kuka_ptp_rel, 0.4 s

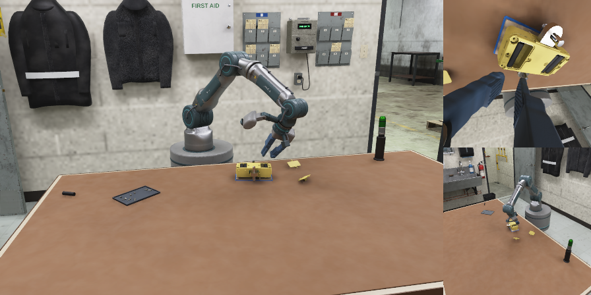R joints -59 42 77 -2 95 -143, 296 433 102, -27 -51 -82, 45 -82 37, 22. Torso joints 17. Base. Camera 1696 798 550, -89 -36 -28, -37 93 -2

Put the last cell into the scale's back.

PTP_REL {A1 0.11, A2 -0.09, A3 0.08, A4 0.01, A5 -0.03, A6 -0.13}
SET_base({forward 16.7, left -23.4, turn_left 0.00})
